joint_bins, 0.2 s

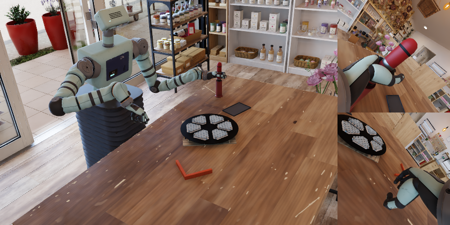R joints 47 74 -30 124 81 -86 72, 504 -259 148, 0 0 -100, 98 18 0, 18, tips 14 18 91, 14 60 92, 5 36 62. L joints 17 10 29 107 23 -33 94, 582 436 149, 94 -33 0, -33 -94 7, 0, tips 25 -31 103, 15 -33 78, 4 -39 81. Torso joints 188. Base. Camera 1547 -1310 1007, -55 68 -48, 80 60 -7

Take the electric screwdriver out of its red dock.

128 128 128 128 128 128 128 57 128 128 128 128 128 128 128 128 128 128 128 128 128 128 128 128 0 129 124 125 128 126 124 128 128 124 128 128 128 128
